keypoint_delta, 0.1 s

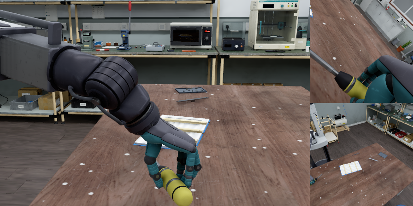R 32 312 595, 1 100 -1, 94 -1 33, 28, tips 15 23 122, 22 65 123, 4 66 123, -12 65 119, -27 62 108. Base. Camera 1165, 0 26 97, 100 0 0

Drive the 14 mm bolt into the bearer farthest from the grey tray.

R511494529519500492490500485t501529489i499483495m500492497r500497499l500499500
